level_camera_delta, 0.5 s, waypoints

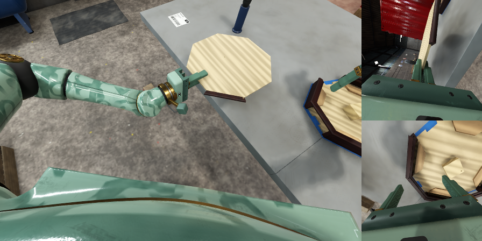R 529 378 281, -8 100 2, 98 9 -18, 100. L 74 386 349, 85 0 53, 0 100 0, 4. Base. Camera 491, 0 90 43, 100 0 0

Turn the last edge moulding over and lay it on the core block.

R500500500 L500573499500500500496 B500500500
